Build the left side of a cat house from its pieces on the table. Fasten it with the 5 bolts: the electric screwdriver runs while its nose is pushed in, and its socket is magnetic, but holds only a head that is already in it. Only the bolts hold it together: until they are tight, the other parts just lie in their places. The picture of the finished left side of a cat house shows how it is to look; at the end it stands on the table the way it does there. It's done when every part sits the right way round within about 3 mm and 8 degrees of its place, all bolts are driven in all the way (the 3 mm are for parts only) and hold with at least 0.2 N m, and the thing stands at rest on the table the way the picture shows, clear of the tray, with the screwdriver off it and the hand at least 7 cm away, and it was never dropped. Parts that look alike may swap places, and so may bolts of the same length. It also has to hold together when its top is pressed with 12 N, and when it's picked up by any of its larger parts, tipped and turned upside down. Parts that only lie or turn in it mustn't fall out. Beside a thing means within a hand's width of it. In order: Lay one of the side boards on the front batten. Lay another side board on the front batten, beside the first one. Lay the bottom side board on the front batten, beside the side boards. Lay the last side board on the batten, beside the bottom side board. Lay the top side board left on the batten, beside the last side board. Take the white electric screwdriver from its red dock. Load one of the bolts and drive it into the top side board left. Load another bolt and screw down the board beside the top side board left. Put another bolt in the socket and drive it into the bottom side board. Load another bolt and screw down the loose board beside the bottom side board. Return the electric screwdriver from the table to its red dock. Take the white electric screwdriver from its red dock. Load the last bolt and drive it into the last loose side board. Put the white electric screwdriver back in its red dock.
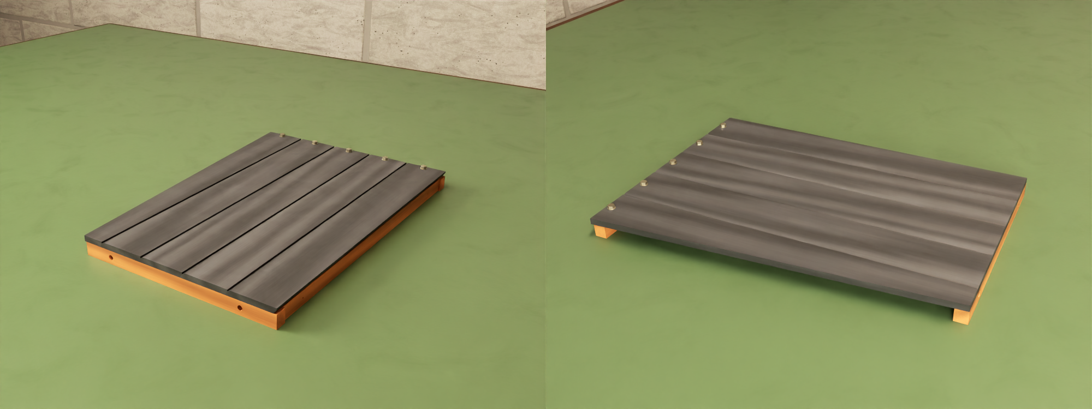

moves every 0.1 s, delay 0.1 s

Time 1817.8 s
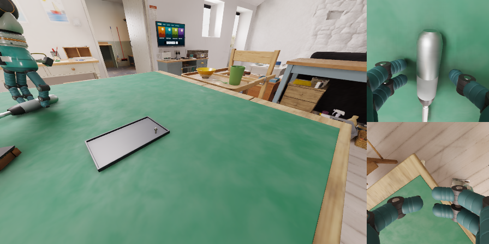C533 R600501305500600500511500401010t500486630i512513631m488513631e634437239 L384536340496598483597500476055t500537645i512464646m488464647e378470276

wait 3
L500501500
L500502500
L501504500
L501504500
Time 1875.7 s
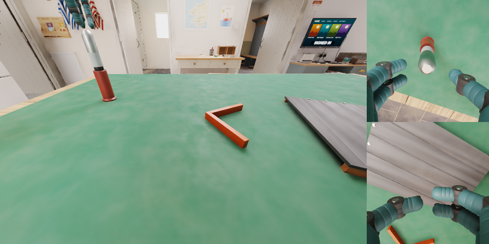C532 R601503302500600500511500401010t500486630i512513631m488513631e635439236 L432488356500600500534500406056t500537646i512464647m488464647e400446290

L500532500
L500532500
L500532500
L501531500
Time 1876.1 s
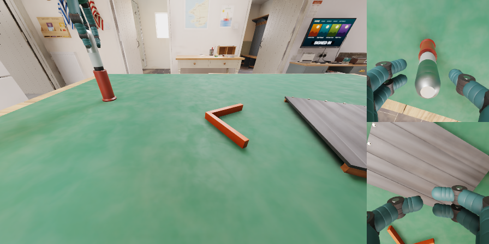C532 R601503302500600500511500401010t500486630i512513631m488513631e635439236 L432502356500600500534500406056t500537646i512464647m488464647e398452290

L501525500
L500517500
L500508500
L500503500
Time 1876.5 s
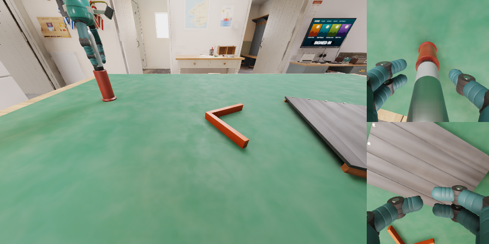C532 R601503302500600500511500401010t500486630i512513631m488513631e635439236 L432512356500600500534500406056t500537646i512464647m488464647e397456290

hold
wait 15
L500501499
L500503499
L500505499
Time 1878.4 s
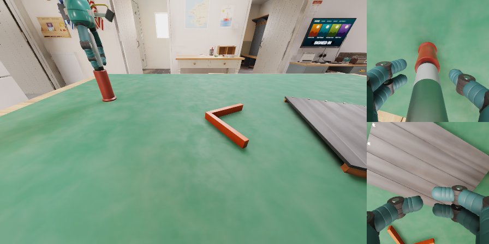C532 R601503302500600500511500401010t500486630i512513631m488513631e635439236 L432512356500600500534500406056t500537646i512464647m488464647e397456290

L499506499
L499506499
L499506500
L500500500
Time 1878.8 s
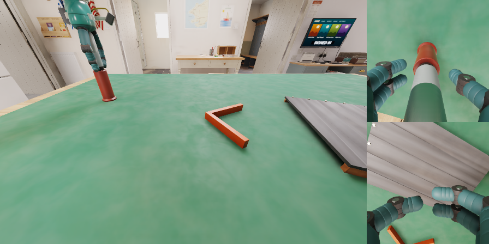C532 R601503302500600500511500401010t500486630i512513631m488513631e635439236 L432514356500600500534500406056t500537646i512464647m488464647e397457290

hold
hold
hold
hold
hold
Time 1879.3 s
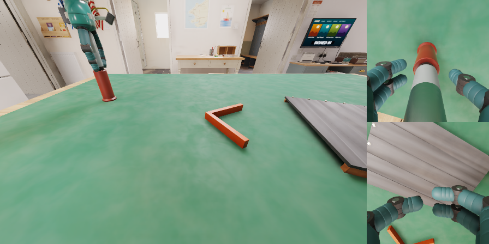C532 R601503302500600500511500401010t500486630i512513631m488513631e635439236 L432514356500600500534500406056t500537646i512464647m488464647e397457290

hold
Lt500497500i500503500m500503500
Lt500495500i500505500m500505500
Lt500495500i500505500m500505500
Lt500495500i500505500m500505500
Lt500494500i500505500m500505500
Lt500494500i500505500m500506500
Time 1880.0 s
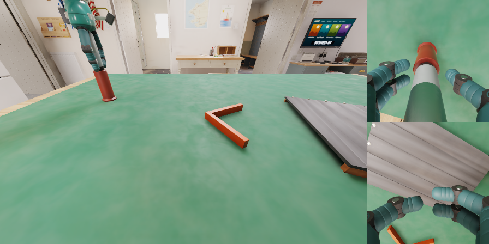C532 R601503302500600500511500401010t500486630i512513631m488513631e635439236 L432514356500600500534500406044t500531646i512470647m488470647e397457290

Lt500494500i500506500m500506500
Lt500494500i500506500m500506500
Lt500494500i500506500m500506500
Lt500494500i500506500m500506500
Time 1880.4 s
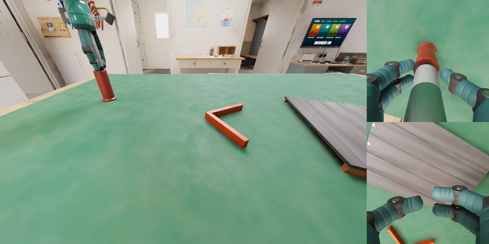C532 R601503302500600500511500401010t500486630i512513631m488513631e635439236 L432514356500600500534500406030t500524646i512476647m488477647e397457290

Lt500494500i500506500m500506500
Lt500499500i500506500m500501500
Lt500495499i500503499m500504499
Lt500484493i500511495m500513495
Lt500473486i500519491m500521491
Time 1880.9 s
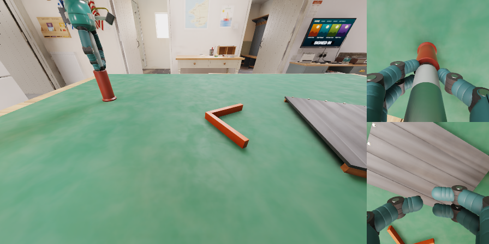C532 R601503302500600500511500401010t500486630i512513631m488513631e635439236 L432514356500600500534500406022t500520646i512481647m488480647e397457290

Lt500469483i500523489m500524489
Lt500471484i500522490
Li500523491m500524490
Lt500471485
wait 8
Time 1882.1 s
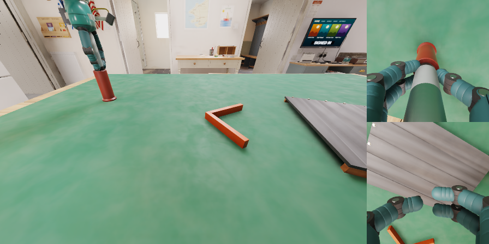C532 R601503302500600500511500401010t500486630i512513631m488513631e635439236 L432514356500600500534500406019t500518645i512482646m488481646e397457290

hold
hold
hold
hold
hold
hold
hold
hold
hold
hold
hold
hold
hold
hold
Li500523490
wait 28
Lt500472485
hold
hold
hold
hold
hold
L500497501
L499490500
L500482500
L500473500
L500467501
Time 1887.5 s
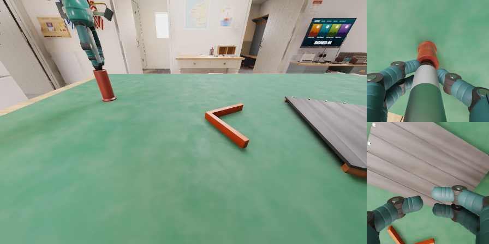C532 R601503302500600500511500401010t500486630i512513631m488513631e635439236 L432509356500600500534500406019t500518645i512482646m488481646e397454290

L500464500
L501462499
L501456500
L505455499
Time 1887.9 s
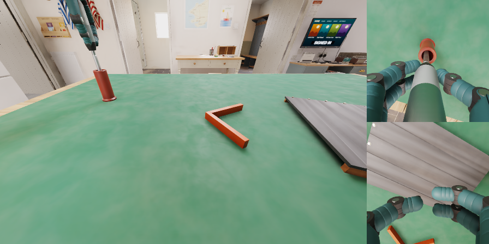C532 R601503302500600500511500401010t500486630i512513631m488513631e635439236 L431493356500600500534500406019t500518645i512482646m488481646e399447290

L516465493
L528480487
L537500484
L541514483t500472486
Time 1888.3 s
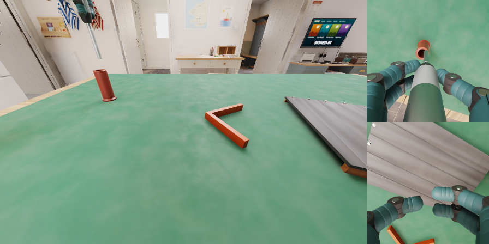C532 R601503302500600500511500401010t500486630i512513631m488513631e635439236 L440481352500600500534500406019t500518645i512482646m488481646e402443291

L542520483
L542520483
L541520482
L541521482e514506508
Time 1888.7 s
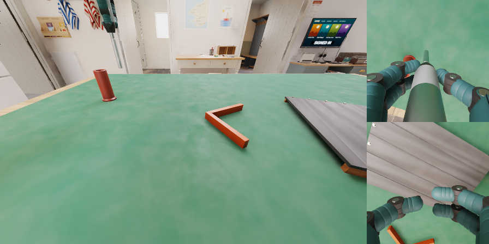C532 R601503302500600500511500401010t500486630i512513631m488513631e635439236 L458489345500600500534500406019t500518645i512482646m488481646e406447294

L540520484
L540518485
L536516486499500500500
L530512488
